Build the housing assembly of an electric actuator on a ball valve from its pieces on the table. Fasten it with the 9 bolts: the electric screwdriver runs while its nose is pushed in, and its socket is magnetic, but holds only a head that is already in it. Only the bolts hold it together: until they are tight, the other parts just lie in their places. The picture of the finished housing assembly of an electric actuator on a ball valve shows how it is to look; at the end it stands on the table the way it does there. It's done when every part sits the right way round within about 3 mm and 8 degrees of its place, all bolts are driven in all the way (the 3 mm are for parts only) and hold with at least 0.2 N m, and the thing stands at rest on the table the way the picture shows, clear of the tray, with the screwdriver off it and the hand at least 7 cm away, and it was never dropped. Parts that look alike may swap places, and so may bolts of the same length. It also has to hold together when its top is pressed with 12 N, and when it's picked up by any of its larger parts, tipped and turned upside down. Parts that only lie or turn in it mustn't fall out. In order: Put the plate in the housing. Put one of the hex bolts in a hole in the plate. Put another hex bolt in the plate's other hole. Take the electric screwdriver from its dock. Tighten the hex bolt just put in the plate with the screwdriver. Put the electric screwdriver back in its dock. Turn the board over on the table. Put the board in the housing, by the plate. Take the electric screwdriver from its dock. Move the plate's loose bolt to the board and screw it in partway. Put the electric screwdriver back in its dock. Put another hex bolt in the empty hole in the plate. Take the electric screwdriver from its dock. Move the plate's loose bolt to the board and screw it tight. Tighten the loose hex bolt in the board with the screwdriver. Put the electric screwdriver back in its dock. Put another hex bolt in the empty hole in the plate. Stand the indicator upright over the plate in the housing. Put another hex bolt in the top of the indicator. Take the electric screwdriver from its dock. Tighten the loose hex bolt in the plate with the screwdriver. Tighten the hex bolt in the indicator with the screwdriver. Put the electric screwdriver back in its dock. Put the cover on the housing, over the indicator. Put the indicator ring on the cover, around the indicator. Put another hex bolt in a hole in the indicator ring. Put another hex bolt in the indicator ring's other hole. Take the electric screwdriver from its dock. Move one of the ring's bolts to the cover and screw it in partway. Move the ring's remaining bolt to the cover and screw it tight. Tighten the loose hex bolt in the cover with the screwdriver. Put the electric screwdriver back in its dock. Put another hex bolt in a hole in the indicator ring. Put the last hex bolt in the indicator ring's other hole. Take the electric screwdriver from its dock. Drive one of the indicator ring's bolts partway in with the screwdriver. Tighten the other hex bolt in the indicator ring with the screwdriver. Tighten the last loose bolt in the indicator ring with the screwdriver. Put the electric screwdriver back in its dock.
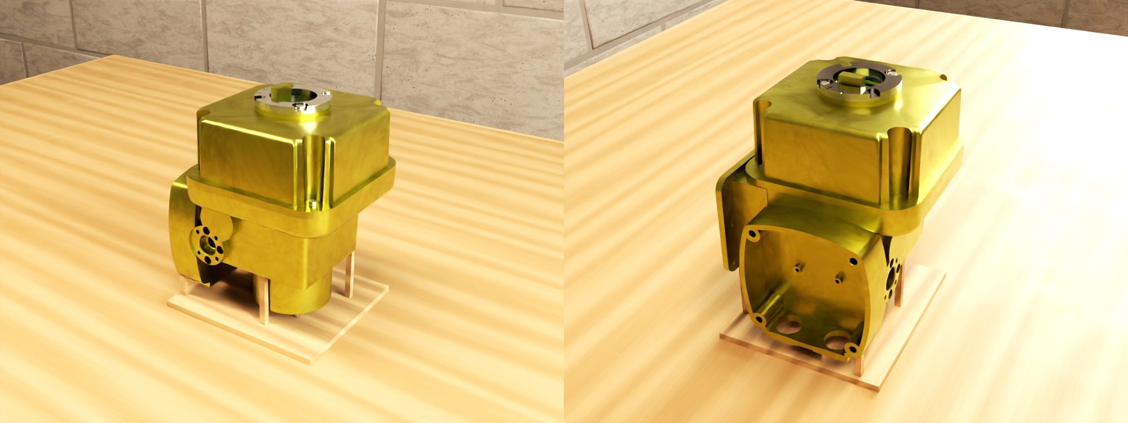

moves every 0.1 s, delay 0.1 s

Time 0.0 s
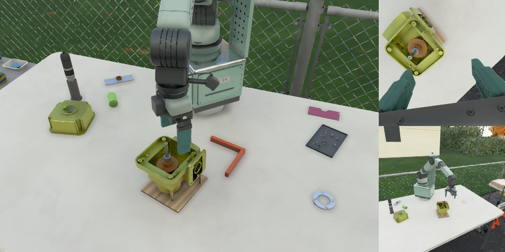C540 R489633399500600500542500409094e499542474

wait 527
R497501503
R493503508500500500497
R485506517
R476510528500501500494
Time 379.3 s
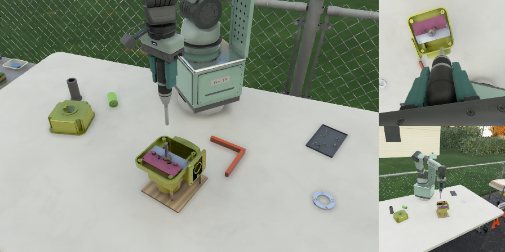C540 R485614428500600501422499563035e464533506

R531518469499496500500
R522525479500497500500
R513526488
R506522494
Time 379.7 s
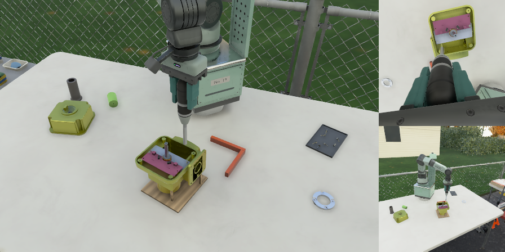C540 R496622417500600501419499558035e467540490

R503513497
R501506498
R501501500500499500500
hold
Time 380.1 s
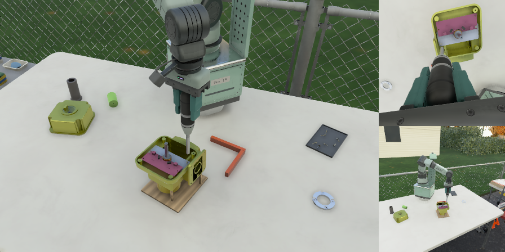C540 R497627415500600501419499558035e467543487

hold
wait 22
R500500499
R499502498
R498506497e495506497
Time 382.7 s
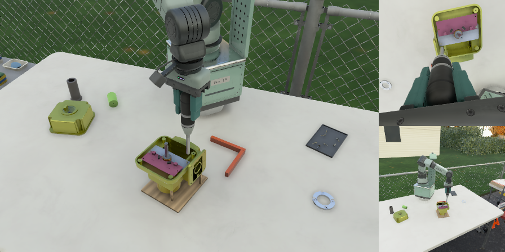C540 R497628415500600501418499558035e467543486

R498510496
R498510497
R499508498
R499505499
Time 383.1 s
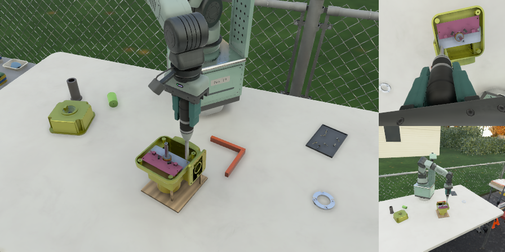C540 R496632414500600501418499558035e465546484

R500503499
hold
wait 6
R500500500
hold
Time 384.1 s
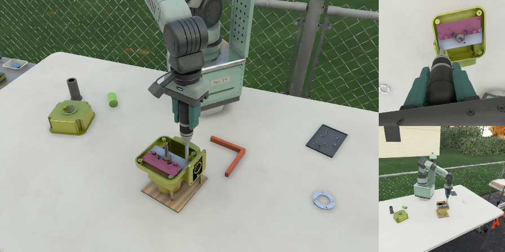C540 R496633414500600501418499558035e465547484

hold
R500500500
hold
R500500500
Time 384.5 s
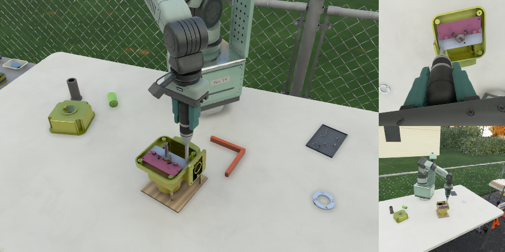C540 R496633414500600501418499558035e465547484

R500500500
R500501500500498500500
R500501500500492500500
R500500500500487500500
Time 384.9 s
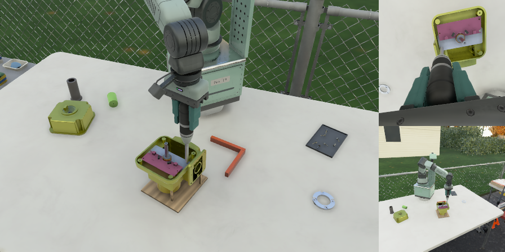C540 R496634413500600501418499557035e465547483

R501500500500484500500
R501500500500484500500
R500500501500484500500
R500500501500484499500
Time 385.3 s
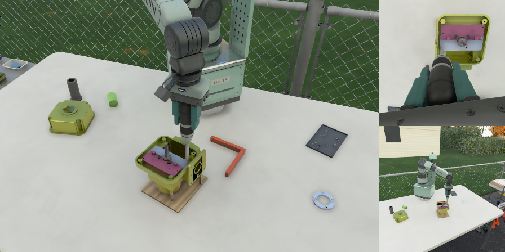C540 R496634413499600501408499539035e463549483

R499500501500484500500
R499499500500484500500
R499499500500484500500
R500500499500485500500
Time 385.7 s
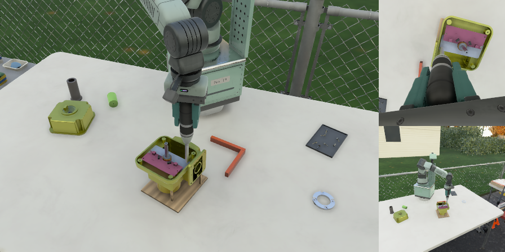C540 R496634414500600500401500516035e461550483

R500500499500485500500
R500500499500485500500
R501500499499484500500
R501500499499484500500
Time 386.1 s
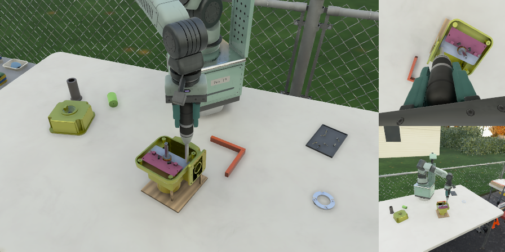C540 R496634414500600501400500494035e459553483

R501500500499484500500
R501499500499484500500
R501499500499485500500
R500500500500485500500
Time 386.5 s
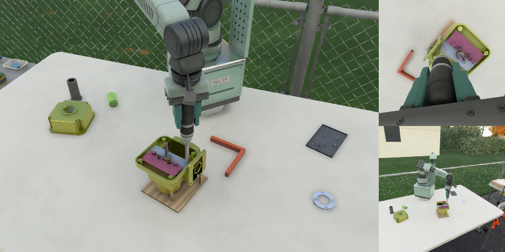C540 R497634414499600501404500471035e458554482

R500500500500484500500
R500500500500486499500
hold
R500499500500498500500
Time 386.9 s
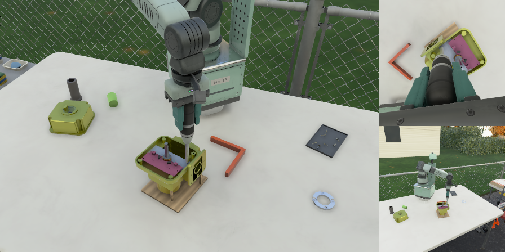C540 R497634414499600501413500451035e457556482

hold
hold
Re512485504
hold
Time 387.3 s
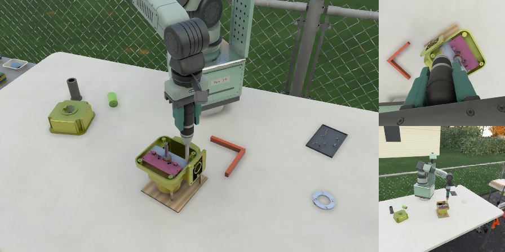C540 R497634414499600501414500449035e457556482

hold
hold
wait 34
R500498500
R500493500
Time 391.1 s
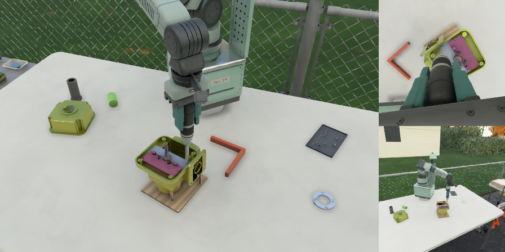C540 R497634414499600501414500449035e460552483

R500487500500501500500
R499487498500507500500
R497492496500514500500
R496495495500519500500
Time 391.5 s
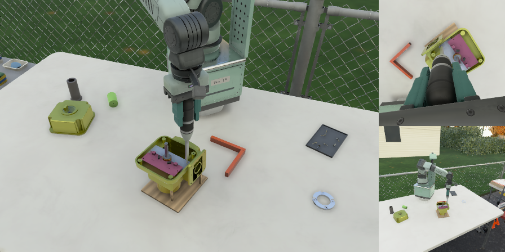C540 R496631413500600501411500455035e460551483

R496497495499520500500
R496497495499519500500
R496497495500519500500
R496497495500520500500
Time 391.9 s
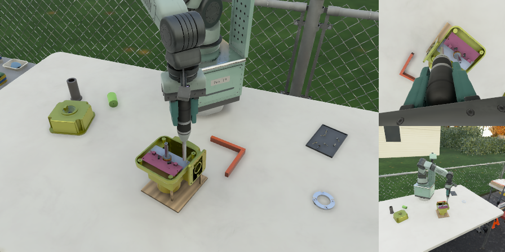C540 R494630411500600500402500482035e462549483

R495497495500520500500
R495497495500520500500
R495497495500519500500
R496497495500519500500
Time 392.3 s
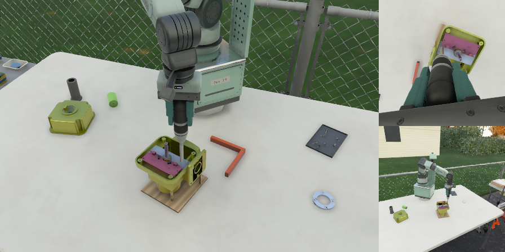C540 R493629409500600500401500511035e465548483

R496497495500520500500
R496497495500520500500
R496497495500519500500
R497497495500517500500
